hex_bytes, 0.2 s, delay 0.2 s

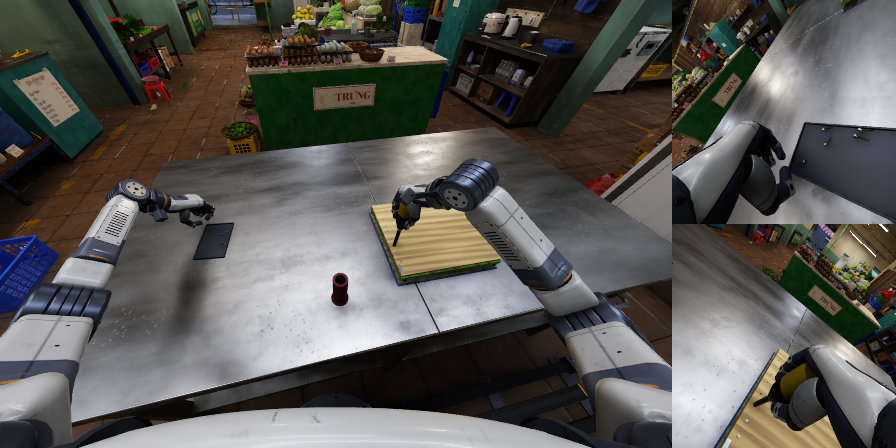R 177 436 413, -6 100 1, -26 -3 96, 27, tips 13 23 124, 24 64 125, 6 66 125, -10 43 56, -22 42 51. L -454 572 526, 4 100 5, -62 6 -78, 3, tips 17 -34 106, 18 -60 108, 6 -43 74, -10 -41 66, -22 -39 59. Base. Head 0 48. Camera 599, 0 74 67, 100 0 0

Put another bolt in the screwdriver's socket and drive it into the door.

800800800800800800E0C800800800800800800800800800800800800800800800800800800800800800F90800800800800800800800800800800800800800800800800800800800800
